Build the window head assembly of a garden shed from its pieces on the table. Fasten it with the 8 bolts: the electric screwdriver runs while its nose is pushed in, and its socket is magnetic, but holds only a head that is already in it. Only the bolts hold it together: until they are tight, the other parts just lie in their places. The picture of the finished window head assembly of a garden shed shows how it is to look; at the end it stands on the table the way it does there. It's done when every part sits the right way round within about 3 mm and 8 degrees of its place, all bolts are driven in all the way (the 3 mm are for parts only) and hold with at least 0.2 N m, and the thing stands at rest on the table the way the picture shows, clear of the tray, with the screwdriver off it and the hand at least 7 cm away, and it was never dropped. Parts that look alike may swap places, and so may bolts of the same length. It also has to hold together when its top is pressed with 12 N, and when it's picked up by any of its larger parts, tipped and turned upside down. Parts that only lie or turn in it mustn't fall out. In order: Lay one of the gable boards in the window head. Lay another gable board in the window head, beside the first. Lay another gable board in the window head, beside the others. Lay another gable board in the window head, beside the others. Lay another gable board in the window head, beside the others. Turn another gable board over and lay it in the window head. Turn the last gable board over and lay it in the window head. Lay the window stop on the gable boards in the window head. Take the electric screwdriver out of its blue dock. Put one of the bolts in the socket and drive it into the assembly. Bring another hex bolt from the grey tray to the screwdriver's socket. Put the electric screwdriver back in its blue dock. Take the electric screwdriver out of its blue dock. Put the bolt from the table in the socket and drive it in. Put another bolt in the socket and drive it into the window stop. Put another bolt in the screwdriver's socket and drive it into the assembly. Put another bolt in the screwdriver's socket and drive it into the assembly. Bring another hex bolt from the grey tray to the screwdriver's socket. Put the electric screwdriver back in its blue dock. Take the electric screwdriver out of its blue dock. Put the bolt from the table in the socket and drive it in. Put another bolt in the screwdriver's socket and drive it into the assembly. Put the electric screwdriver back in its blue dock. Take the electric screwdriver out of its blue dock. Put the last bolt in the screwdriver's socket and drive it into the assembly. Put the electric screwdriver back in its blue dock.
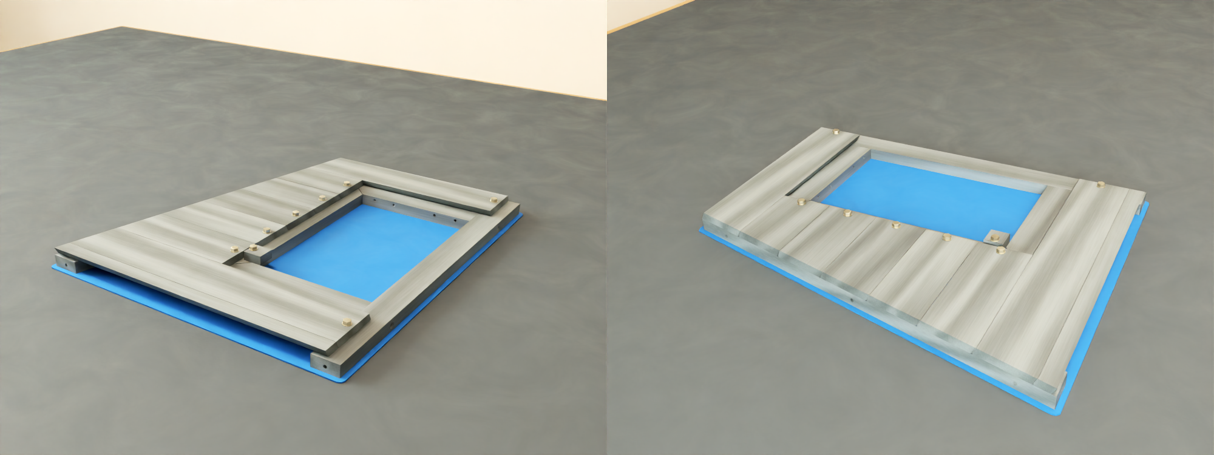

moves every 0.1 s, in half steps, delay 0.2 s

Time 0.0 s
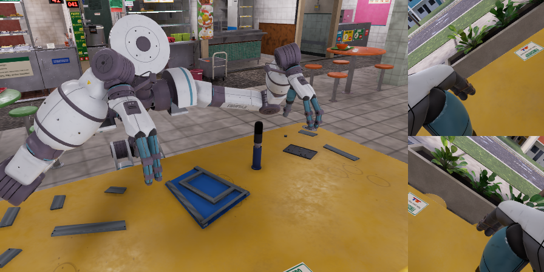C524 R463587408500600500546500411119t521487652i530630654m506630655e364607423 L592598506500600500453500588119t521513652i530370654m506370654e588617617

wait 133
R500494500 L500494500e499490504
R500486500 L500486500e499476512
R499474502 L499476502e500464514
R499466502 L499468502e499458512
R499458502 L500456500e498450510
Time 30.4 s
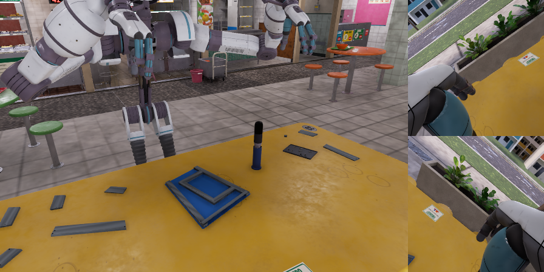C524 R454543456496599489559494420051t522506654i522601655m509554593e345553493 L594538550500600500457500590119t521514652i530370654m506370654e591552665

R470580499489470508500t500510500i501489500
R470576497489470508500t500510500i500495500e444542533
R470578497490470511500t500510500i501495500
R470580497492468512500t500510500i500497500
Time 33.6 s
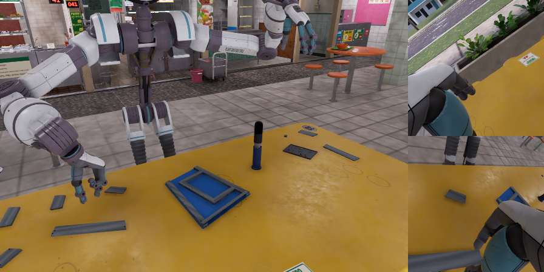C524 R404638443496598481540519590019t522530653i523585655m508554593e324571507 L594538550500600500457500590119t521514652i530370654m506370654e591551665

R485522495512466503500
R486524496512466503500e537500482
R487524494512466503500
R487526494513466502500
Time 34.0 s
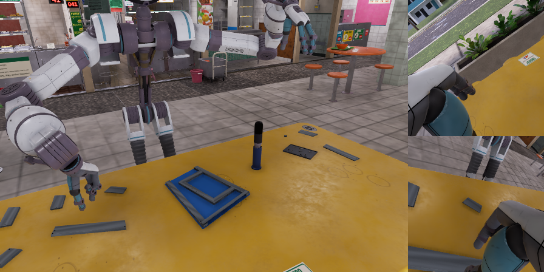C524 R400643442499600491512510599019t522530653i523585655m508554593e331572504 L594538550500600500457500590119t521514652i530370654m506370654e591551665

R486532498511468501500e533500487
R488534497506476501500e522490486
R495532497504488502500
R497528501502496501500
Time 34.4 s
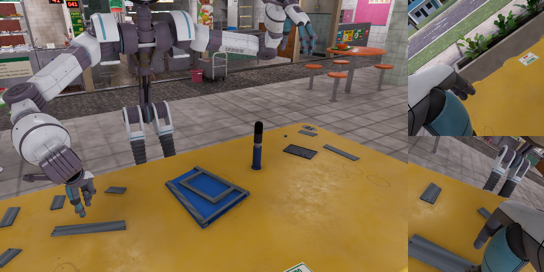C524 R397649442501600497493503600019t522530653i523585655m508554593e337572501 L594538550500600500457500590119t521514652i530370654m506370654e591551665

R501514498
R501506498
hold
hold
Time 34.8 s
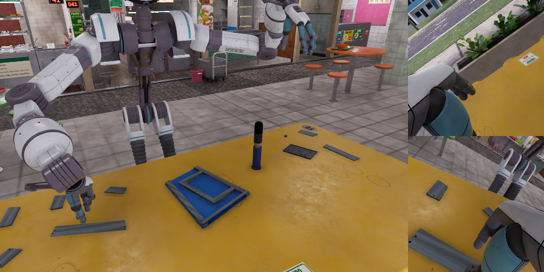C524 R397653442500600498491502600019t522530653i523585655m508554593e339573500 L594538550500600500457500590119t521514652i530370654m506370654e591551665

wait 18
R500504500
R498512499
R498526499
R498542499 L500500500
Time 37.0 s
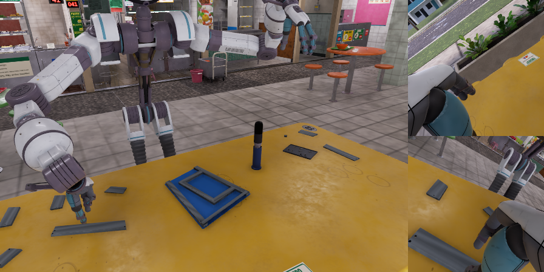C524 R397654442500600498491502600019t521530653i523585655m508554593e340574500 L594538550500600500457500590119t521514652i530370654m506370654e591551665

R498546499e515512501
R501542498
R501528498
R500520500
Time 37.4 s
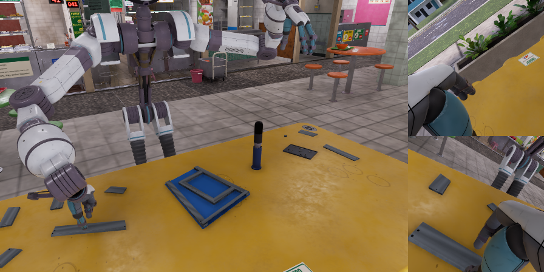C524 R397662442500600499491502600019t522530653i523585655m508554593e343576501 L594538550500600500457500590119t521514652i530370654m506370654e591551665

hold
R500502500
hold
hold
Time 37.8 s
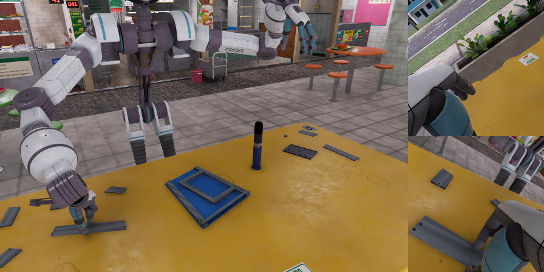C524 R397666441500600498491502600019t521530653i523585655m508554593e344577501 L594538550500600500457500590119t521514652i530370654m506370654e591551665

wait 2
R500502500
R499504502
R499506502
R499508502
R500506500
